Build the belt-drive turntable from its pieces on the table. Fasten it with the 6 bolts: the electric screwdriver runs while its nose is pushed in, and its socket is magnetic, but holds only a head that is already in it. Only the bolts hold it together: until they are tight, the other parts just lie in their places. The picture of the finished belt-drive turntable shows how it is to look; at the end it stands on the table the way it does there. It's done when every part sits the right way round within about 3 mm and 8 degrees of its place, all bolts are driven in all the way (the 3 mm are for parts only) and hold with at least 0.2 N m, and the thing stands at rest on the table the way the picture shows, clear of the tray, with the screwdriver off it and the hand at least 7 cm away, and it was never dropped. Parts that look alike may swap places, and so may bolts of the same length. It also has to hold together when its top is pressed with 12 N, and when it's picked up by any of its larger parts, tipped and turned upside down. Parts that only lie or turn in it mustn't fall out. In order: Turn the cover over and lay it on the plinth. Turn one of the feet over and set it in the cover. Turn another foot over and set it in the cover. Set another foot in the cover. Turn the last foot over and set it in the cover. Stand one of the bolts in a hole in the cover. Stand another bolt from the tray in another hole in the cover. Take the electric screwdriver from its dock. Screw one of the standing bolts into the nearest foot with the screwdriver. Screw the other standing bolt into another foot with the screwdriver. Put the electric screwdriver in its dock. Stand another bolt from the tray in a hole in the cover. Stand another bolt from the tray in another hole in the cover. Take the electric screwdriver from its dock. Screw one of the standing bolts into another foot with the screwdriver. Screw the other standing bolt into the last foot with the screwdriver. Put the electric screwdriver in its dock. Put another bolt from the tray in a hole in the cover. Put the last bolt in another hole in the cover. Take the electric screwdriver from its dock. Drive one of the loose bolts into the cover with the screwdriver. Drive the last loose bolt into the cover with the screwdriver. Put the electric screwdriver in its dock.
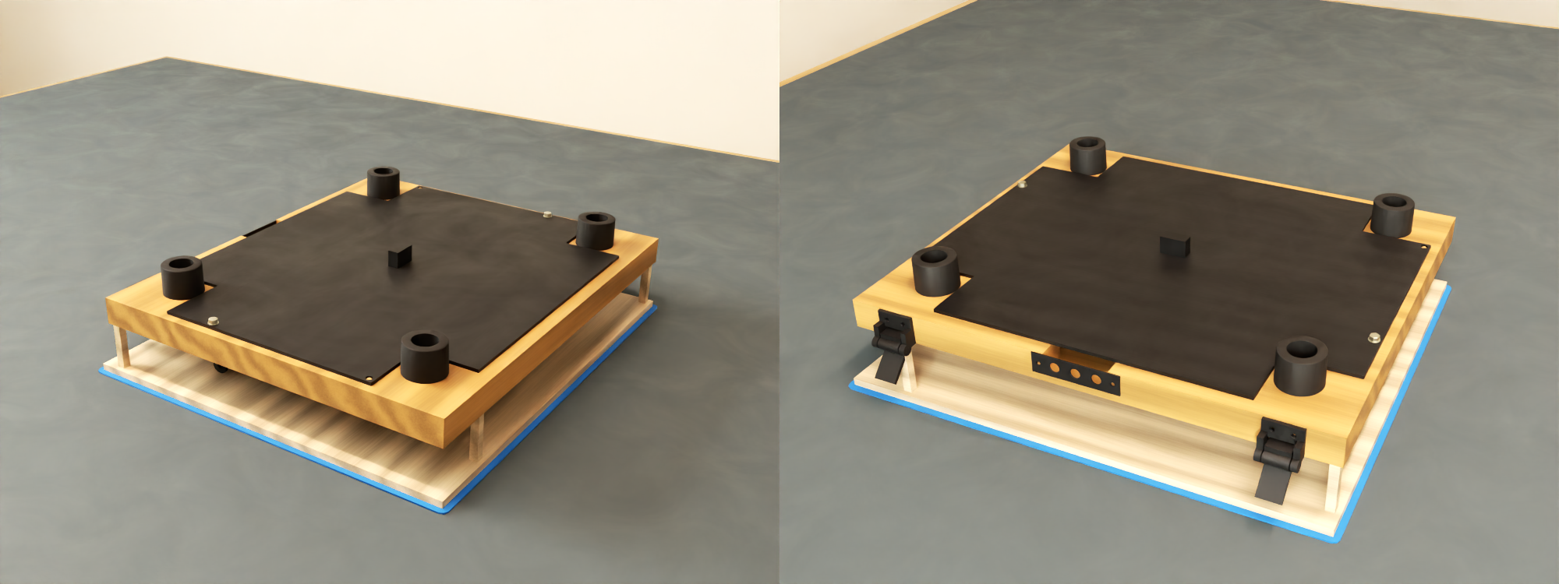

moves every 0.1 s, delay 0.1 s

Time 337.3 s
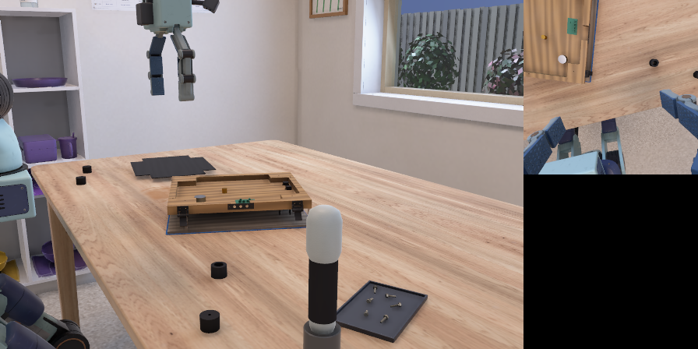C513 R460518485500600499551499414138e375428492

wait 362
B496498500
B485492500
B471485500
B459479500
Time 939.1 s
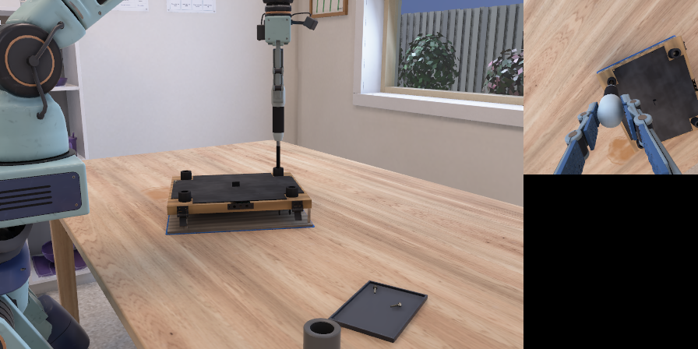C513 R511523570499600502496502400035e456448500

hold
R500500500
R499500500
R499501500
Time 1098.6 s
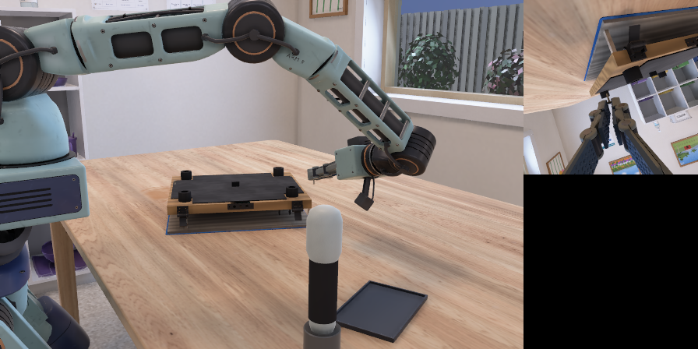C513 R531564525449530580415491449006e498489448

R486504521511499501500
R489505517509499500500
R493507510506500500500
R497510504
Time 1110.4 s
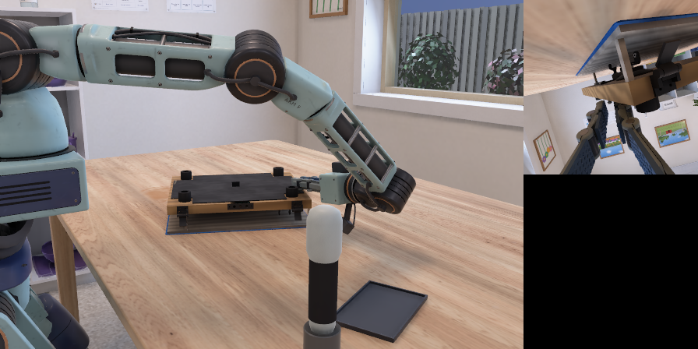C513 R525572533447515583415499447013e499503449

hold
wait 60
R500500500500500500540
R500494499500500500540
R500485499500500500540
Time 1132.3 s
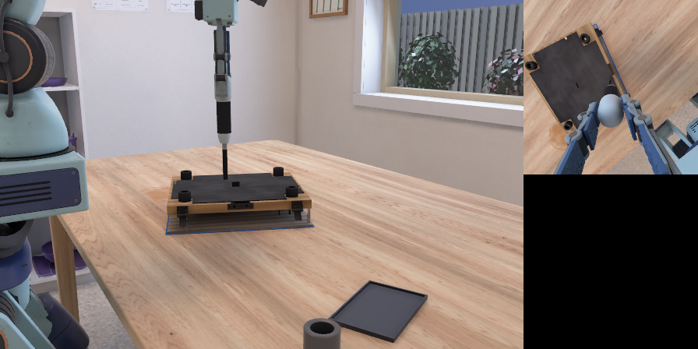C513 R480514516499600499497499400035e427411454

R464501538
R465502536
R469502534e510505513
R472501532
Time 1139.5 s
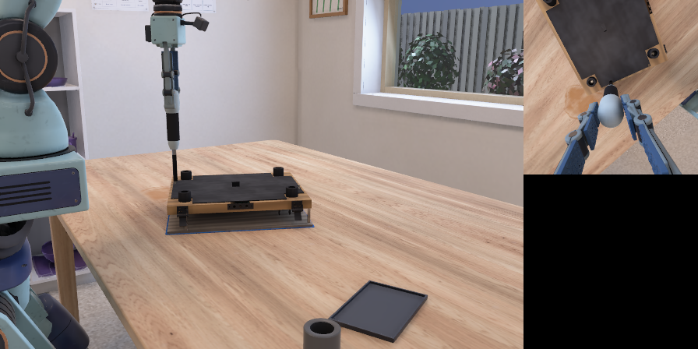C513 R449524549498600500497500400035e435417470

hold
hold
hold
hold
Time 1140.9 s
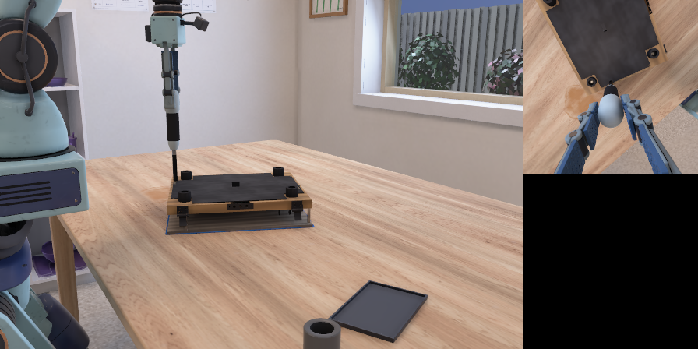C513 R449524549498600500497500400035e435417470

hold
hold
hold
hold
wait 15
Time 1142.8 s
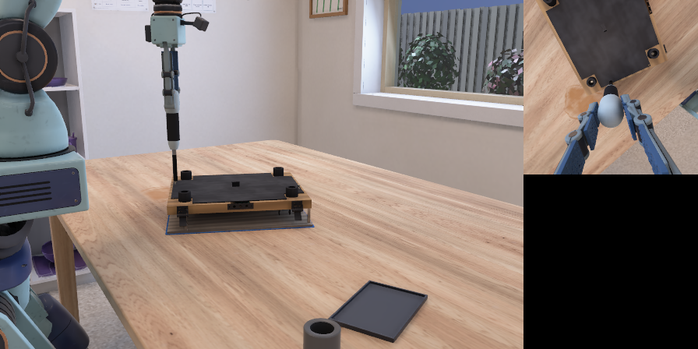C513 R449524549498600500497500400035e435417470

hold
hold
hold
hold
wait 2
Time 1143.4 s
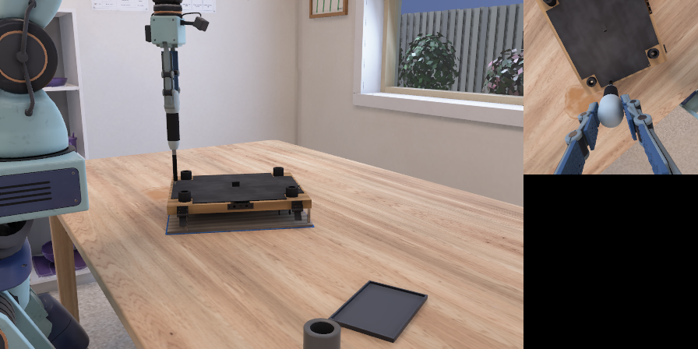C513 R449524549498600500497500400035e435417470

hold
hold
hold
hold
hold
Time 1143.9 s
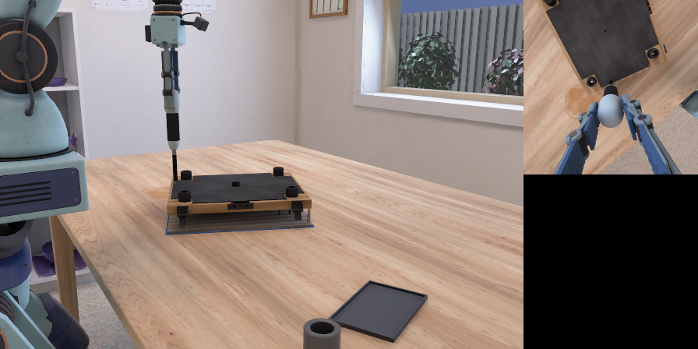C513 R449524549498600500497500400035e435417470

hold
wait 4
R499500499
R499500498
hold
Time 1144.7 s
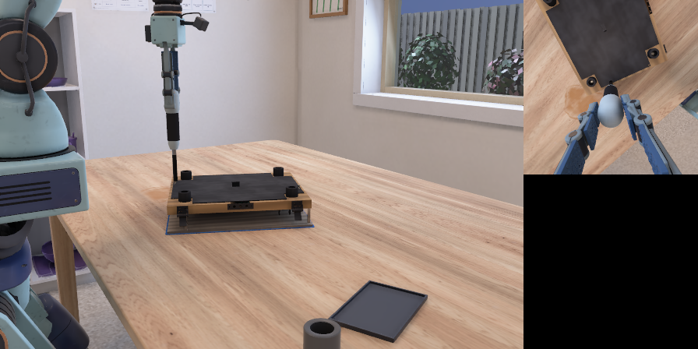C513 R448524549499600500497500400035e435416470

R501500499
R502500500
R501500502
R499500503
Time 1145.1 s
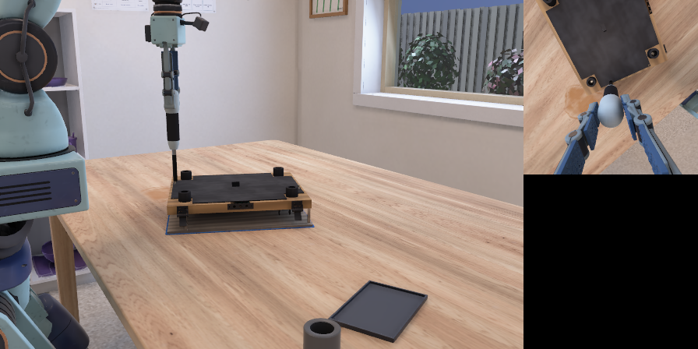C513 R449524549498600501497501400035e435416469

R498500502
R497500500
R498500498
R499500498
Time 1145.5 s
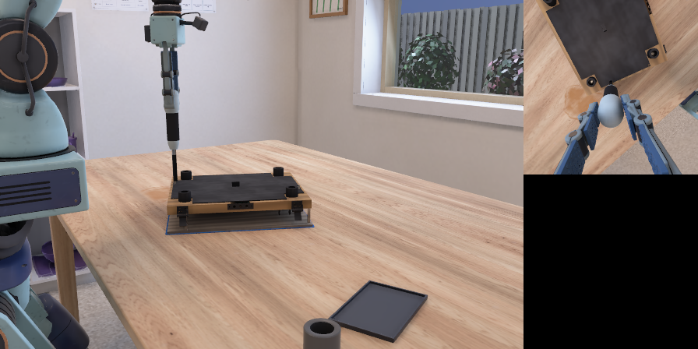C513 R448524549499600500497500400035e435417470

R501500498
R502499500
hold
hold
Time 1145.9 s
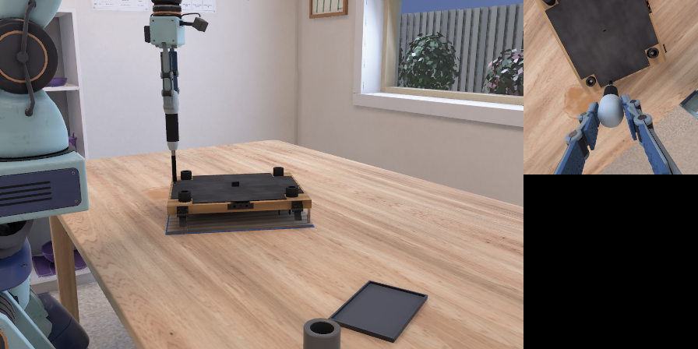C513 R448524549498600500497500400035e435416470

R500499500
hold
hold
hold
Re483497506
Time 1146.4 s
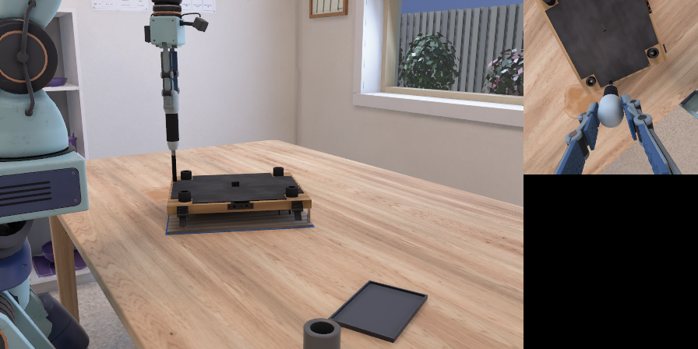C513 R448524549498600500497500400035e435416470

hold
hold
hold
hold
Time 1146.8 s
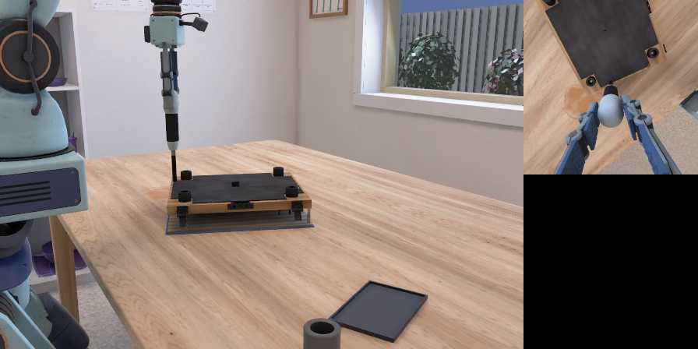C513 R448524549499600500497500400035e431416471

R500499500
hold
hold
hold
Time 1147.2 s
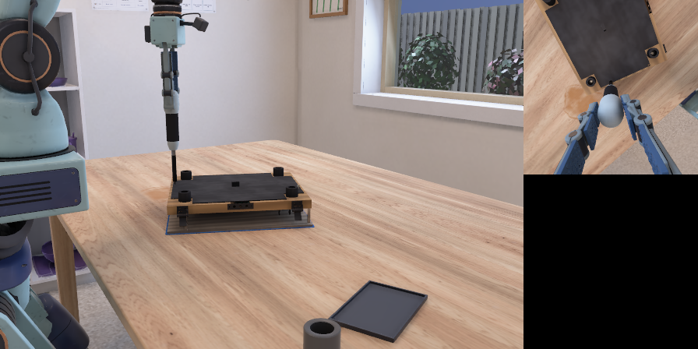C513 R448524549498600500497500400035e431416471

hold
hold
R500499500500500499500
hold
hold
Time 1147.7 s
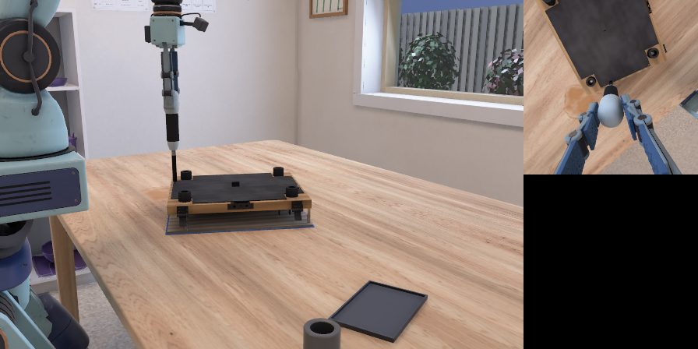C513 R448524549499600500497500400035e431416471

hold
hold
hold
hold
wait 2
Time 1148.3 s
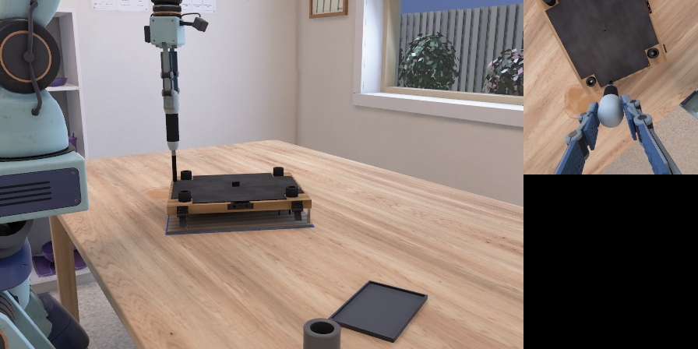C513 R448524549499600500497500400035e431416471

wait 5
R500498500
R500497500
R500496500500494499500
R501497500500487499500
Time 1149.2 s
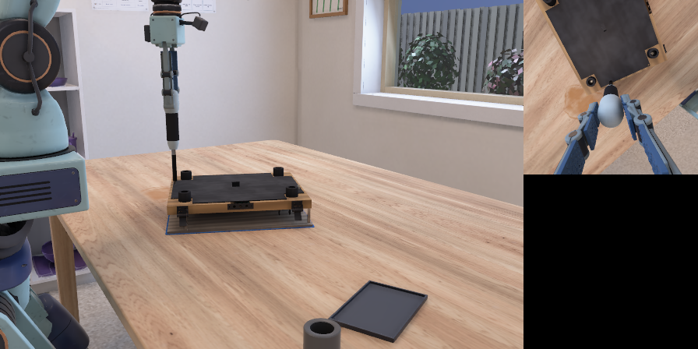C513 R448524549499600500498500400035e431416471

R501498500500483499500
R500499500500481500500
R500500500500481500500
R500501500500481499500
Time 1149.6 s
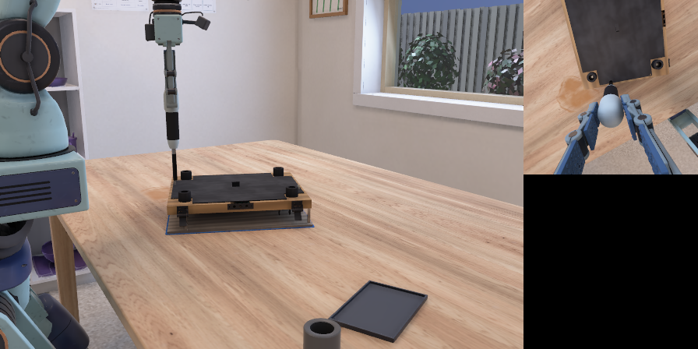C513 R448523549499600500524500403035e432416471

R500501500500486499500
hold
hold
hold
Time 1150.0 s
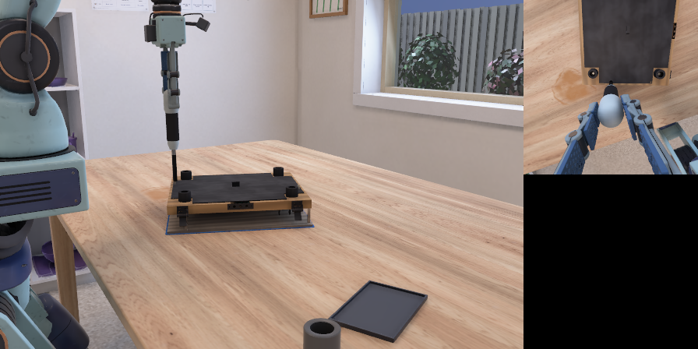C513 R448524549499600500540500408035e432416471

hold
hold
hold
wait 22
R499499499
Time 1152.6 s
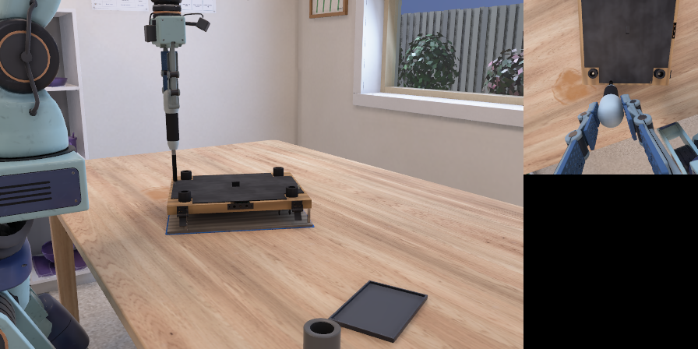C513 R448524549499600500539500408035e432416471

R499500499
R500500498
R501500499
R503500500
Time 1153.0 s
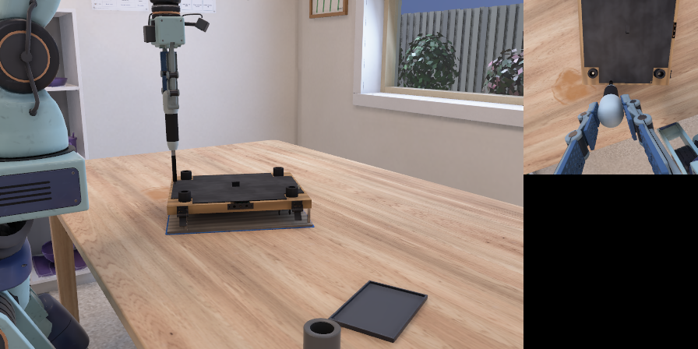C513 R448524549499600500539500408035e432416470

R502500502
R500500502
R498500502
R498500500
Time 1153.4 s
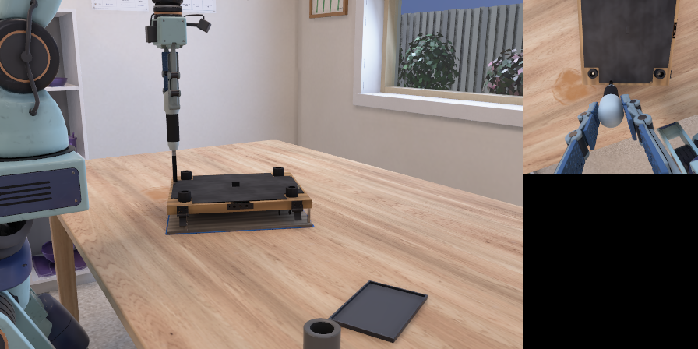C513 R448524549499600499539500408035e433416471

R498500499
R499500498
R501500498
hold
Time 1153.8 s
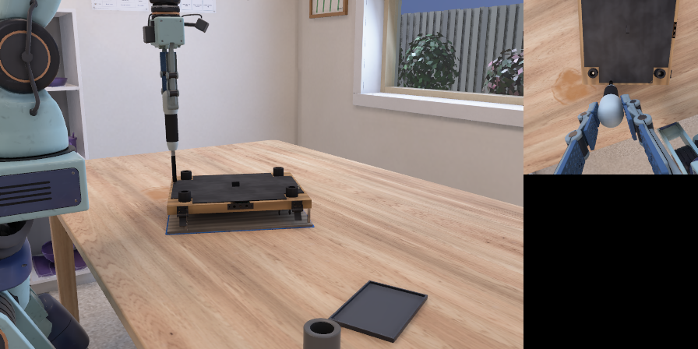C513 R447524549500600500539500408035e432416471

R502500500
hold
R500499501
hold
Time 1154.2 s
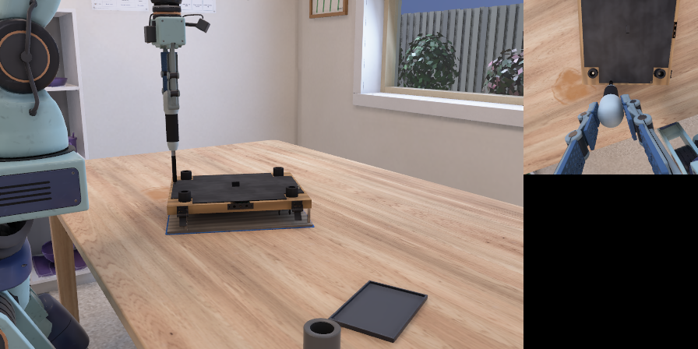C513 R448524549499600500539500408035e432416471

hold
hold
hold
Re491499503
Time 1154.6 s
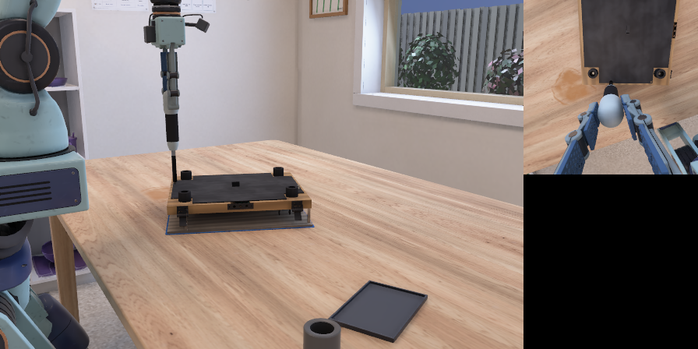C513 R448524549499600500539500408035e432416471

hold
hold
hold
hold
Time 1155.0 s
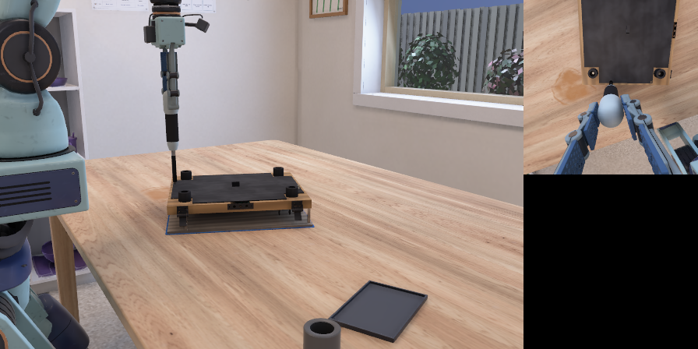C513 R448524549499600500539500408035e430416472

hold
hold
hold
hold
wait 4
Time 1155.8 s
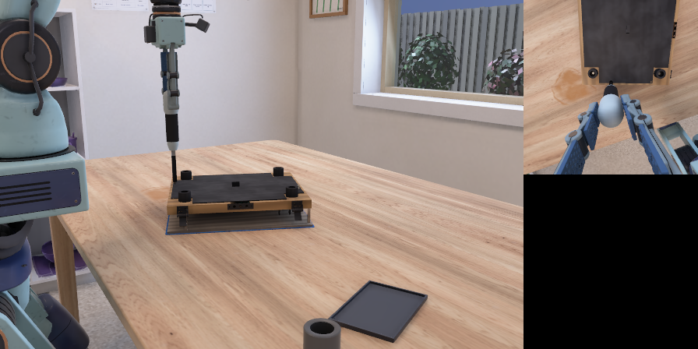C513 R448524549499600500539500408035e430416472

hold
hold
hold
hold
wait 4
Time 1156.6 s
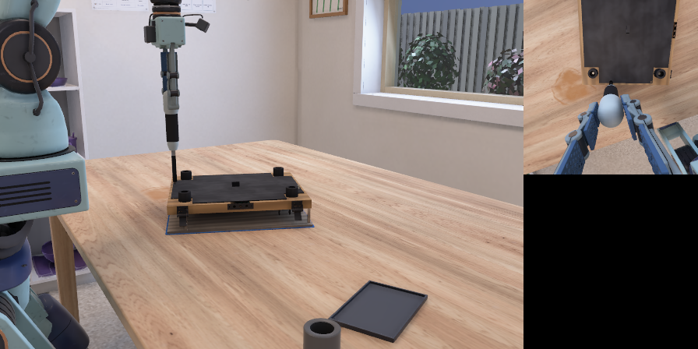C513 R448524549499600500539500408035e430416472

hold
hold
hold
hold
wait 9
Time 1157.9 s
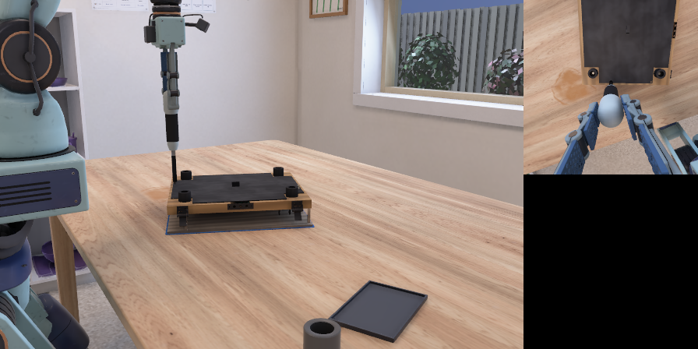C513 R448524549499600500539500408035e430416472

hold
hold
hold
hold
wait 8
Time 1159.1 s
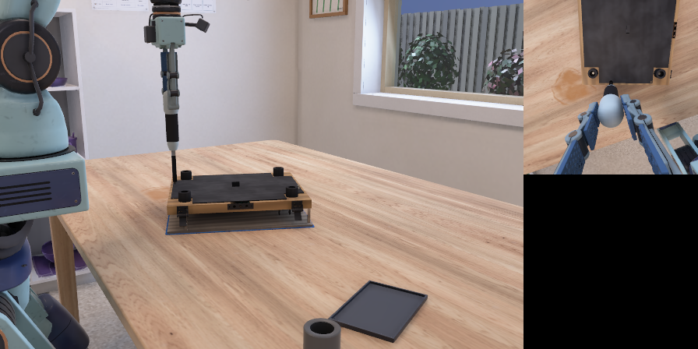C513 R448524549499600500539500408035e430416472

hold
hold
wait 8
R500500499
R500502499
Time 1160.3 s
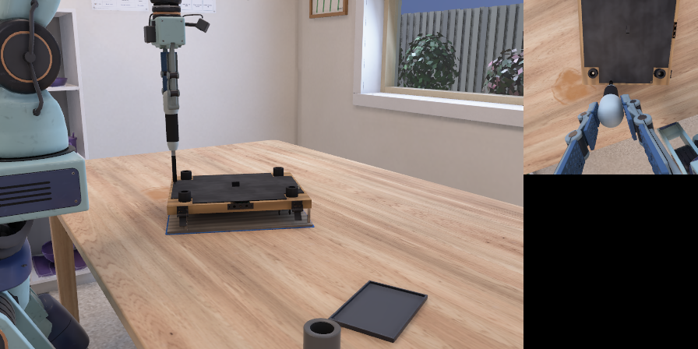C513 R448524549499600500539500408035e430416472

R501504500
R501504500
hold
R500503499
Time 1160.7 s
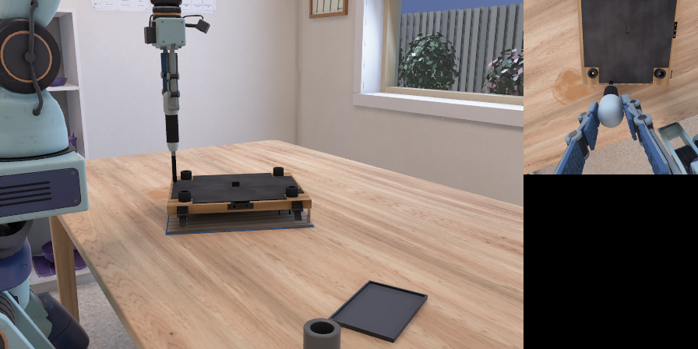C513 R448525549499600500539500408035e431416472

R500504500
hold
hold
hold
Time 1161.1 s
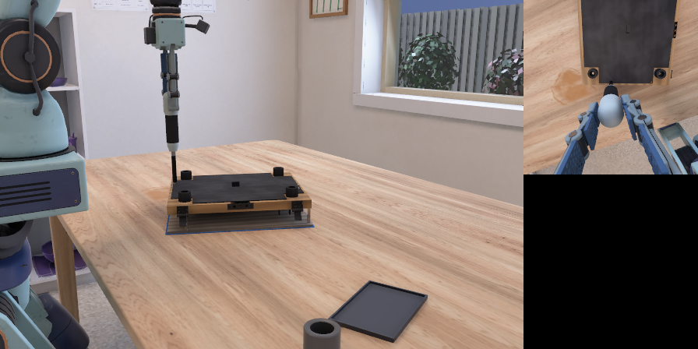C513 R448525549499600500539500408035e431416472

R501504499
hold
hold
R500504500
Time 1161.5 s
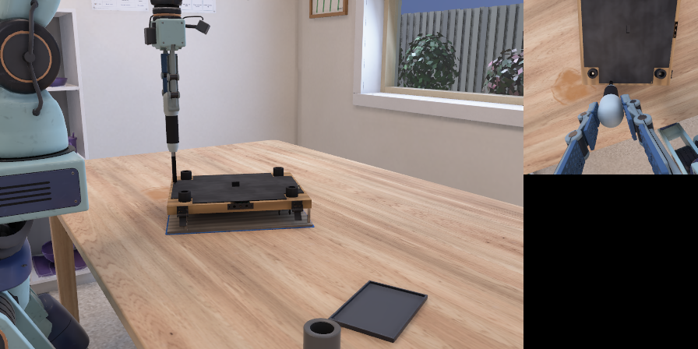C513 R448525549499600500539500408035e431416472

hold
hold
hold
hold
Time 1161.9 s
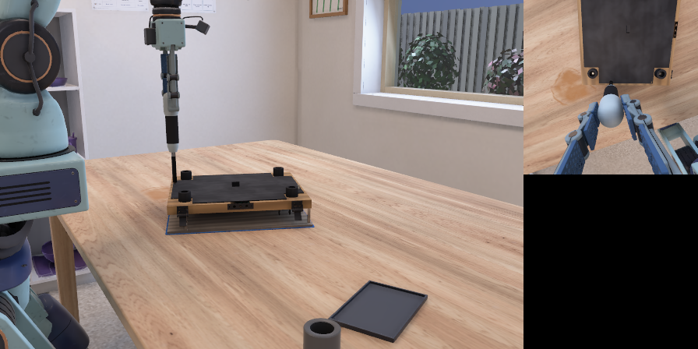C513 R448525549499600500539500408035e431416472

R500504499
hold
R501504500
R501504500
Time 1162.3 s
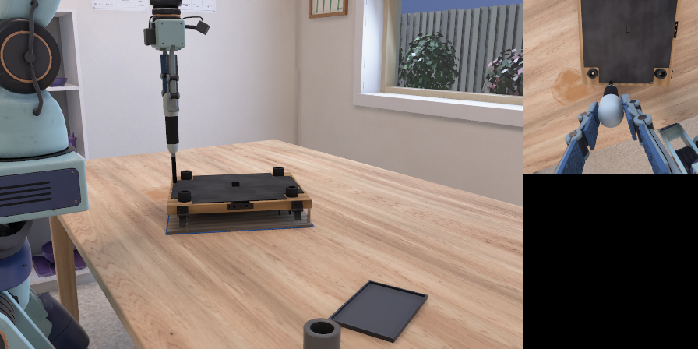C513 R448526549499600500539500408035e431416472

hold
hold
R500504499
hold
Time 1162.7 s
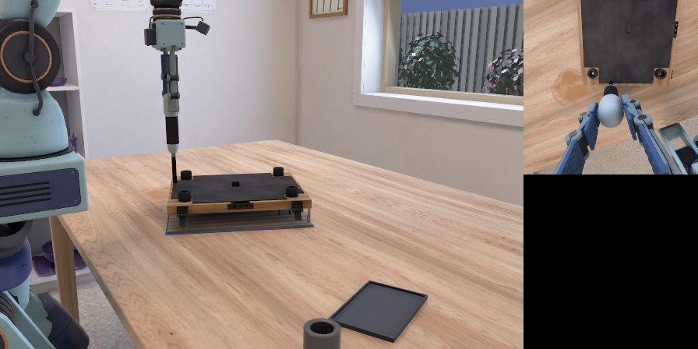C513 R448526549499600500539500408035e431416472

R500504500
hold
hold
R501504499
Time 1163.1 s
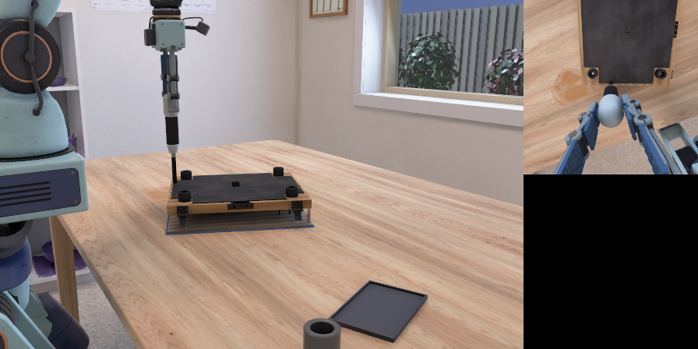C513 R448526549499600500539500408035e431416472

hold
R500504500
R500504500
hold
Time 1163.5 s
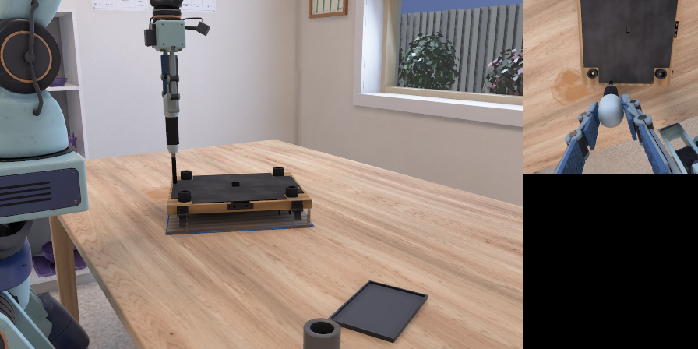C513 R448526549499600500539500408035e431416472

hold
R500505499
hold
hold
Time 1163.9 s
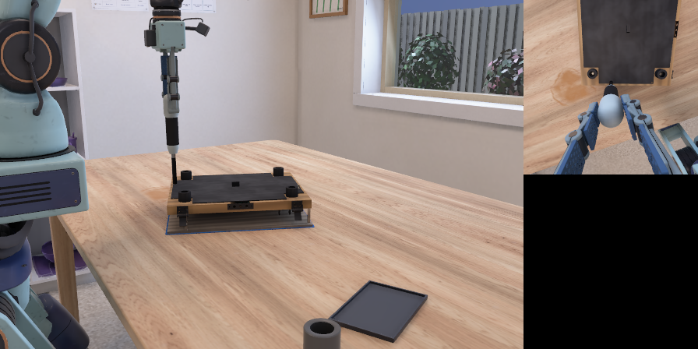C513 R448527549499600500539500408035e431416472

R501503500
hold
hold
hold
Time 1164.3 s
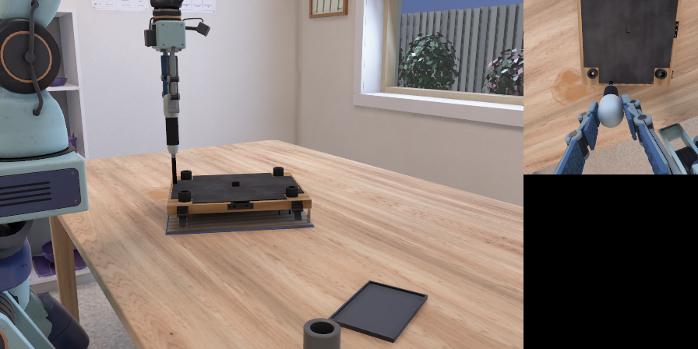C513 R448526549499600500540500408035e431416472

hold
Re485498507
hold
hold
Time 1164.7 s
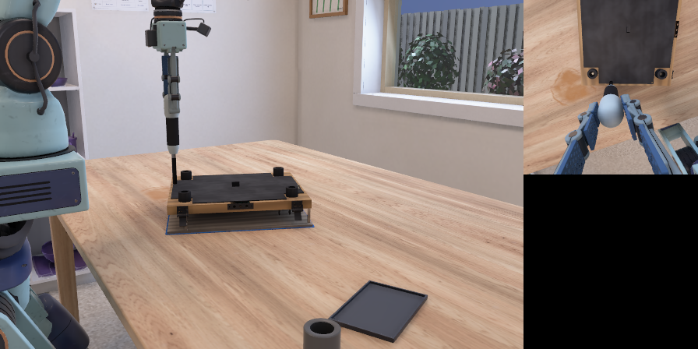C513 R448526549498600500539501408035e429416473

hold
hold
hold
hold
